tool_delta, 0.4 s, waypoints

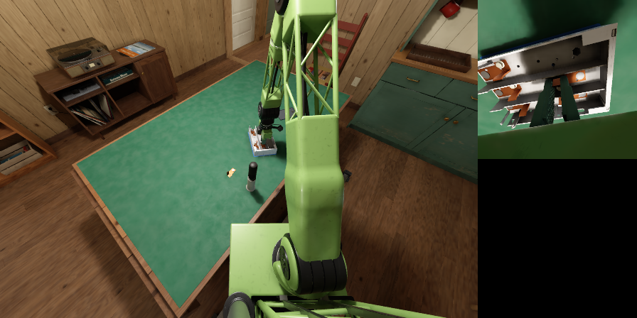R 145 759 671, 1 100 1, 15 1 -99, 13. Base. Head 0 54. Camera 783, 0 81 59, 100 0 0

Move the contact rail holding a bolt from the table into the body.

R500500500500500500515 B500500500
